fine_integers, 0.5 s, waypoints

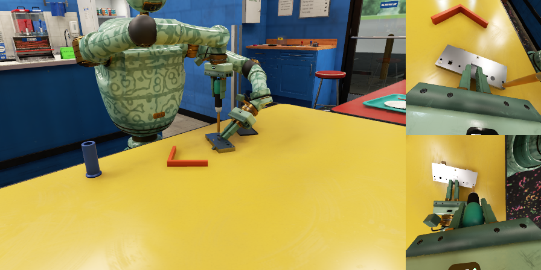R 420 119 175, 0 0 -100, -100 -1 0, 34. L 489 85 31, -20 -76 -61, -97 25 0, 12. Base. Camera 1215 -626 411, -72 60 -35, 65 76 -3
41979,11882,17514,22310,-22115,-41,3424,48899,8530,3092,14257,-18427,6997,1242,0,0,0

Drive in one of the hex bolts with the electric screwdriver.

42101,11823,17016,22345,-22132,-6,2464,48965,8523,2843,14288,-18449,6955,1243,-1,-4,0
